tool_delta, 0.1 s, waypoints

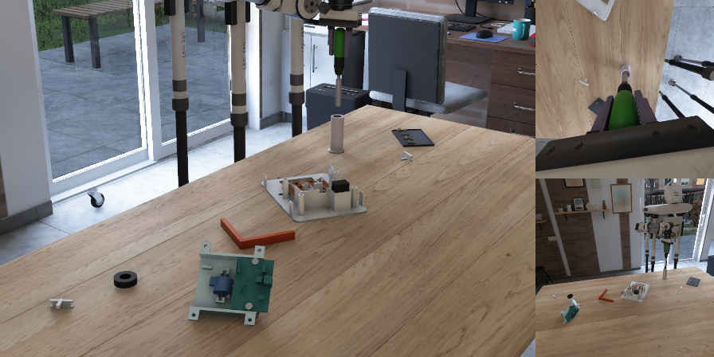R 201 480 2142, 0 100 0, -91 0 41, 34. Base. Camera 779, 0 37 93, 100 0 0

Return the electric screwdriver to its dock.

R495500510500500497490 B500500500
